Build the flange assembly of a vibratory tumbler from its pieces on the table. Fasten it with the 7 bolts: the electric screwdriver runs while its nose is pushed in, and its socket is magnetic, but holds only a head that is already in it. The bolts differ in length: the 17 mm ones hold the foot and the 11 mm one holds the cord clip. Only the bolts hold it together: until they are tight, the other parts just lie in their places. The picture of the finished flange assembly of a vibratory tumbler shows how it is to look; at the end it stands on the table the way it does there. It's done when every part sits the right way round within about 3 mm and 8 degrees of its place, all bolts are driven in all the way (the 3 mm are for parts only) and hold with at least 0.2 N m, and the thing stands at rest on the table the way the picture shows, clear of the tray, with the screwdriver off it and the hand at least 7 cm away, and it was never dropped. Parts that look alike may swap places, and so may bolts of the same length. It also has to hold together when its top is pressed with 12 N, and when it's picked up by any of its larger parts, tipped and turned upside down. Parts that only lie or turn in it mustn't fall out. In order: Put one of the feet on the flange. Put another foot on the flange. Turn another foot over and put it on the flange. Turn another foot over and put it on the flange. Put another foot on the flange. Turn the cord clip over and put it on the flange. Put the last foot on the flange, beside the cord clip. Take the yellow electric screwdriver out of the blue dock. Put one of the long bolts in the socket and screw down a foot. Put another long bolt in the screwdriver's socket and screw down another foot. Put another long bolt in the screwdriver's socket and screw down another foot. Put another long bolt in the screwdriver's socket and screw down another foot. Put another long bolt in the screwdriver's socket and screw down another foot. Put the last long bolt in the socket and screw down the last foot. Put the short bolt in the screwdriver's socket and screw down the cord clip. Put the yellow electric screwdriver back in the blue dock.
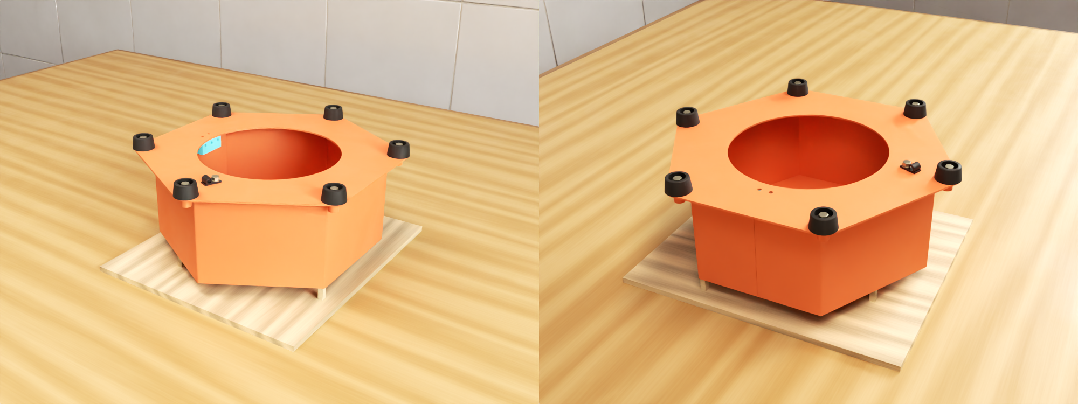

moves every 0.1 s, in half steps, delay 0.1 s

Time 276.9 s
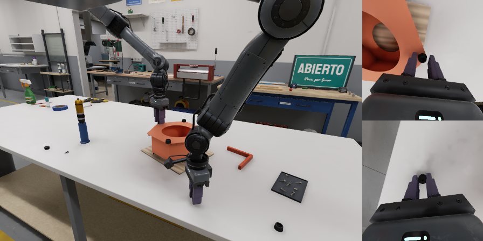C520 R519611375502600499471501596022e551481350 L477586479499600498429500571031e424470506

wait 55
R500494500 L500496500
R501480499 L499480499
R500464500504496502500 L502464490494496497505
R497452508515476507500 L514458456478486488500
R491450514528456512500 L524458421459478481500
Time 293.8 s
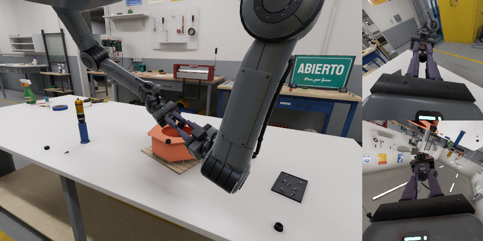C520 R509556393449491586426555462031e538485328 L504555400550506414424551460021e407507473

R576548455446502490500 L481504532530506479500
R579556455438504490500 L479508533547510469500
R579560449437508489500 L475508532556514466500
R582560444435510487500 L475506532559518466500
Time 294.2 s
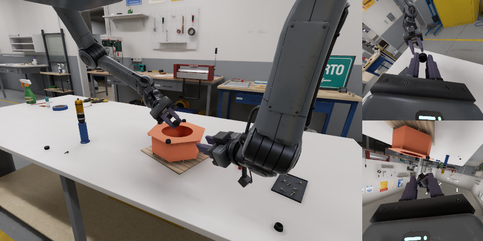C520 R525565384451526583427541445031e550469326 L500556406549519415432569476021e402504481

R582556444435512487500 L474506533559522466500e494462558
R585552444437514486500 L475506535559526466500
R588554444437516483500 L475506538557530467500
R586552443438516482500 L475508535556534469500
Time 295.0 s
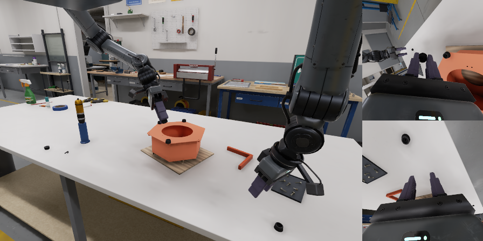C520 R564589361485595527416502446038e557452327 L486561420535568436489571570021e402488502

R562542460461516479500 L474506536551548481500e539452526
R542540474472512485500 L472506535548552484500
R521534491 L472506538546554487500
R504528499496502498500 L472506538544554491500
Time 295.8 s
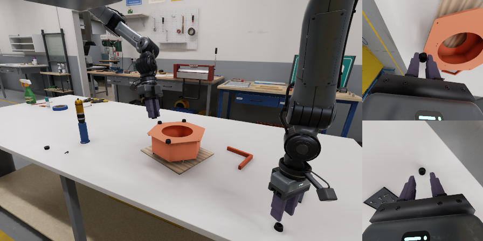C520 R575600354500600501411500455038e559462338 L473564439514596475567510573021e421467509

R499502501 L474532533534560506500e563476473
L477544531530556508500
L481546526524546508500
L484542521518536507500
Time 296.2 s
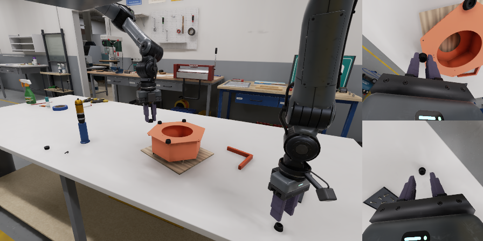C520 R575600354500600501411500455038e559462338 L468572447503600495592499538021e433463504

L490534512510520504500
L496526504504506502500
L500514500
hold
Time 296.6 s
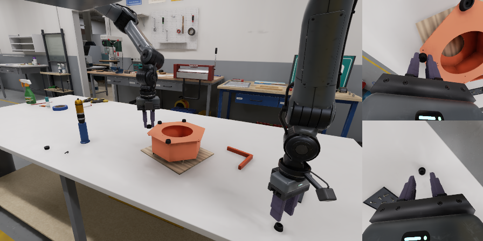C520 R575601354500600501411500455038e559462338 L467579449499600502597500526021e437465499

hold
hold
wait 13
R501512499 L497510503
R503526500 L496520507
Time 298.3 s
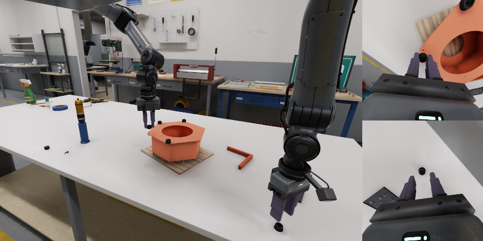C520 R575600354500600501411500455038e559462338 L467579449500600502596500526021e437466499

R501536501 L494524508e483524500
R501536501 L497524508
R500530500 L497518506e487518498
R500520500 L500510503
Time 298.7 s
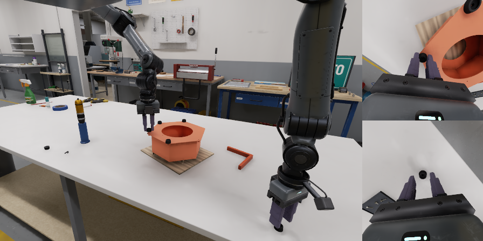C520 R576607354500600501411500455038e557469342 L466584451499600502596500526021e435470499

R500516500 L500508500
R500514497 L500508500
R499508499
hold
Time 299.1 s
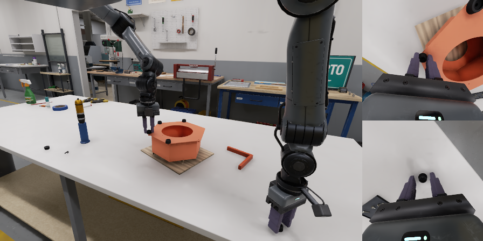C520 R576611354500600501411500455038e555473344 L466586451500600502596500526021e434471499

R500500500
R500500500499500499476
hold
R500500500
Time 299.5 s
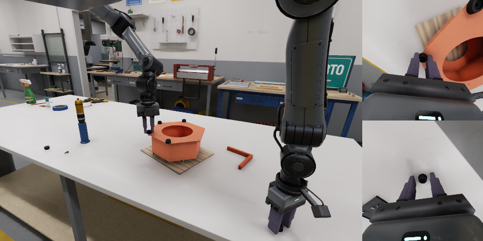C520 R576612354500600501411501455038e555473344 L466586451500600502596500526021e434471499

hold
hold
hold
hold
hold
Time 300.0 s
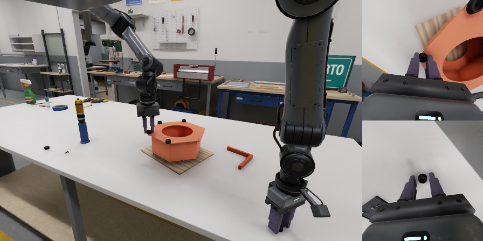C520 R576612354500600501411501455028e555473344 L466586451500600502596500526021e434471499

hold
hold
L500502500500500500515
R500500500500500500490 L500502500500500500509
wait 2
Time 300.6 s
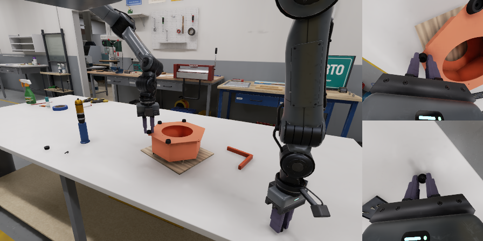C520 R576612354500600501411501455021e555473344 L466586451500600502596500526021e434471499

hold
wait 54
E502500
E512500
E524500
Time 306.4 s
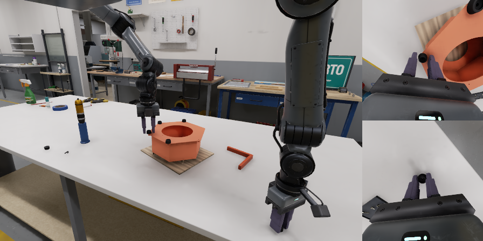C520 R576612354500600501411501455021e555473344 L466586451500600502596500526030e434471498

E527500
hold
hold
hold
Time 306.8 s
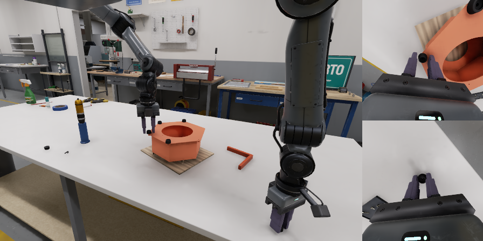C520 R576612354500600501411501455021e555473344 L466586451500600502596500526030e434471498

hold
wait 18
R500496500 L500496500
R500482500 L502482499
R501462502 L496466498500498500500
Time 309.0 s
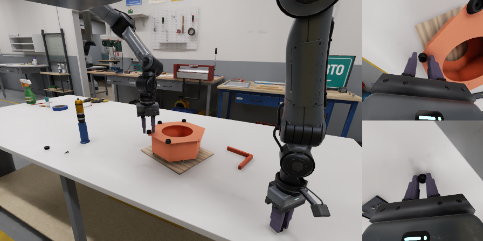C520 R575611354500600501411501455021e555473344 L466585451500600502596500526030e434471499

R495440514501504502500 L469462499500486500500
R488424530501508502500e523430467 L437466500500472500496
R480418543500512500500 L412478504500462500500
R479414551500514500500 L402492504500456500500e430508534
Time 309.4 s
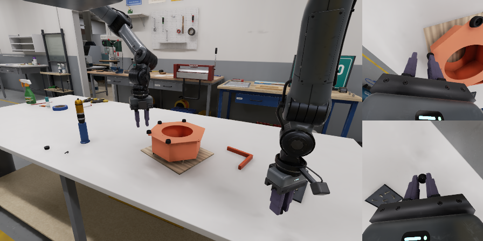C520 R574597358501600501409501458021e559461338 L457577451500600502592499540030e429469504

R477414553501514502500 L398500502498454501506
R479412554501514502500 L400500501498454501500
R480414556498514501500 L399500500500454500500e400522521
R481416557498514501500 L401498503500454500500e383522514
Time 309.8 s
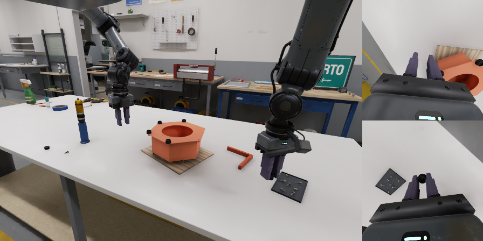C520 R570577370501600502405501469021e560449330 L434577450499600501572500569026e411471511

R480424566500516500500 L400500508500454500500e363518509
R476434574500518500500 L399502512500454500500e356504502
R469458584498522501500 L398502508500454500500e350492492
R467482591498524501500 L401500505500454500500e346480480
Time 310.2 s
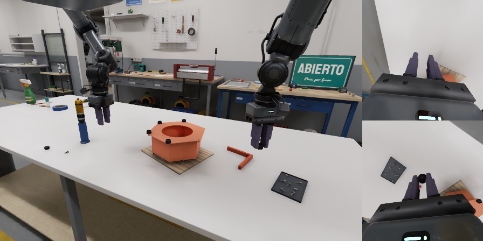C520 R565561385501600501402502481021e560444328 L412577451498600501543500590026e382475513

R466496597500526500500 L400500504500454500500e347470468
R465500600500526500500 L400506501500454500500e358462460
R465500600500524500500 L406524502500458500500e390468458
R467498601500524500500 L417544503500462500500e424482460
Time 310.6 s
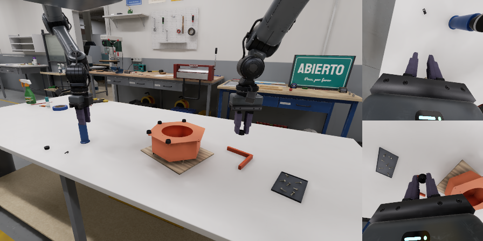C520 R559560403501600501400501498021e565449343 L393577451498600500513500599026e350469507

R468498600500526500500 L431562502500468497500
R467498598500526500500 L441574502500472497500
R465500595500524500500 L450578501500476500500
R465500595500524500500e489522591 L456574501500478500500
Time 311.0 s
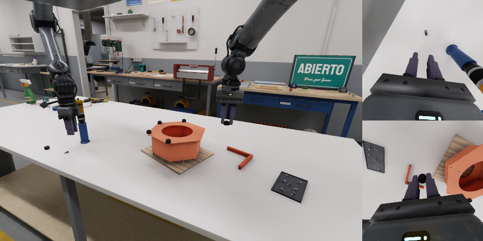C520 R551560425501600501402501517021e566456363 L377590451498600500487500599026e340469500

R463502594500526500500 L467564503500484500500
R463502594500526500500 L480552503500490500500
R465502595500524500500 L491538502
R467508596502524499500 L497526500
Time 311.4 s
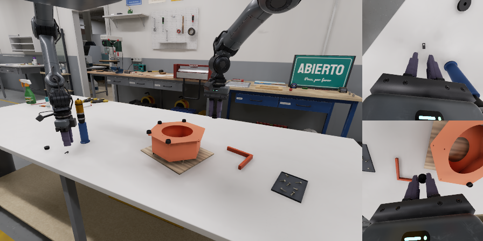C520 R543560448501600500408501538021e562462383 L369606451498600500474500597026e342476496

R471526588502522499500 L500512500
R476544574500518500500e454526575 L500502500500500500500
R483552556500514500500
R491548537502508499500 L500500500
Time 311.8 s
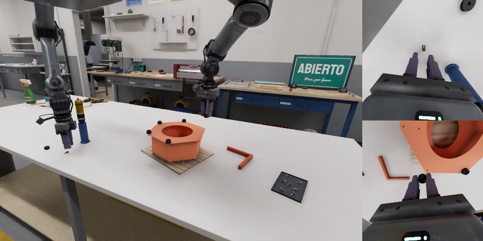C520 R537567466501600500415501552021e553467401 L369608451498600499474500597026e343479495

R495540516
R498528504
R500514500
R500504500
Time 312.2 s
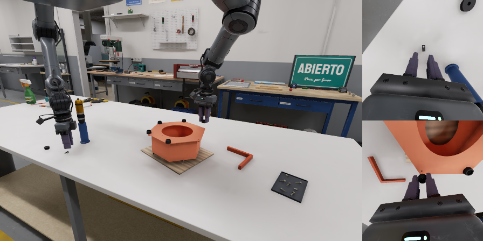C520 R536575469502600500416501554021e547472407 L369608451498600499474500597026e343479495

hold
R500500500500502500500
hold
hold
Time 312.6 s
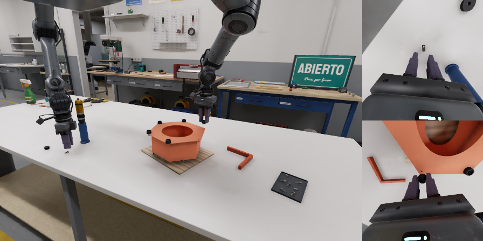C520 R536575469502600500417501555021e546472407 L369608451498600499474500597026e343479495

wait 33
R500504497 L500500500500494500500
R498516494 L498498501500482500500
R498524491 L497496502500468500500
R497526492 L492494503500452500500
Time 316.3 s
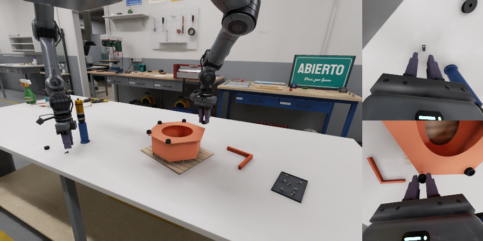C520 R536577468502600500417501555021e546473407 L369608451498600499468500595026e342478495

R496520495 L492492503500438500500
R499514498 L492492503500432500500e484490492
R500508500 L494492505500430500500
R500506500 L496490505500430500500
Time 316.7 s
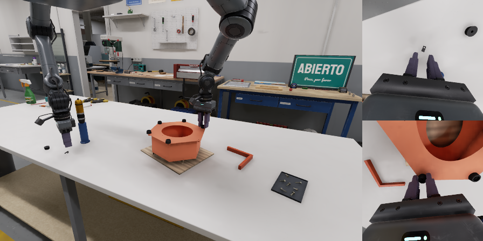C520 R535581467502600500416501555021e544475407 L368607452498600498431500572026e338476493

R500506500 L493490500500430500500
L492492503500434500500
R500502500500500500515 L495500504500444500500e492496496
R500502500500500500509 L495508504502456499500
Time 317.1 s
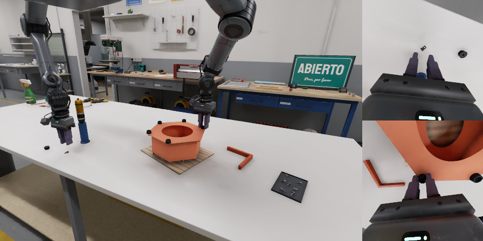C520 R535582467502600500417501555021e544476407 L369605452499600498404500527026e334474491

L496516501502470499500
L497520500500486500500
L503516500
L503508500
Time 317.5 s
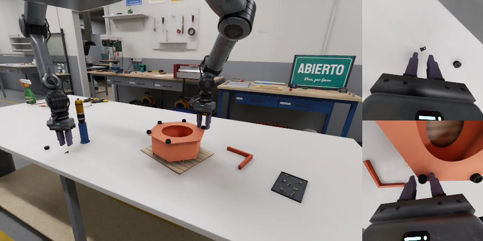C520 R535583467502600500417501555036e544476407 L368608453500600498400500503026e334476490

hold
hold
hold
hold
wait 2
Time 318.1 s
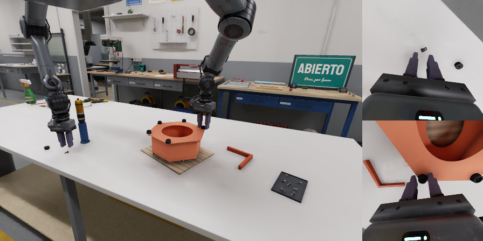C520 R535582467502600500417501555030e544476407 L369609453500600498400500504026e335477489

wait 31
L500500500500500500491
R500488500 L499500498500492500500
R500472500 L498502497500480500500
R502466499 L498504497500462500500
R502470499 L498504497500446500500
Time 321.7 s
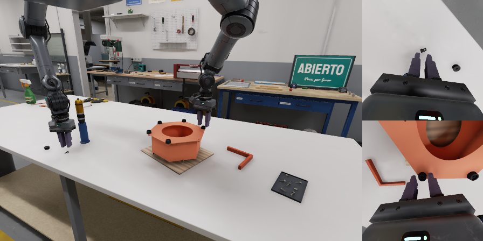C520 R535579467502600500417501555030e545475406 L368609453500600498400500493017e334477489

R500478500 L495504494500436500500e495504491
L496506495500430500500
L499506496499438498500
L498502494500452500500e485502481
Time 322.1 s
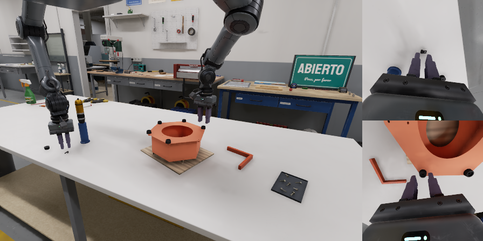C520 R535575467502600500417501555030e547473405 L369610453501600498416500446017e333478486

L496500498500462500500
L498502497500464500500e476500465
L500504497500464500500e461502439
L497504492500464500500e455504421
